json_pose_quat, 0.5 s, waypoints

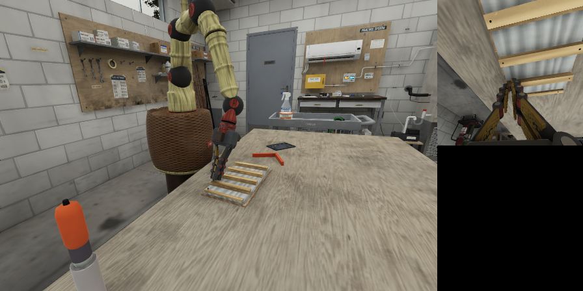R 404 -347 809, -12 -40 -91, 97 -24 -2, 6. Base. Camera 716 -967 1141, -41 86 -29, 91 42 -3
{"arm": {"position": [0.404, -0.347, 0.809], "rotation": [0.122, 0.768, 0.604, -0.174], "gripper": 0.006}, "base": [0.000, 0.000, 0.000]}

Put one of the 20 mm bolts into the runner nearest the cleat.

{"arm": {"rotation": [0.123, 0.768, 0.604, -0.174], "gripper": 0.013}}
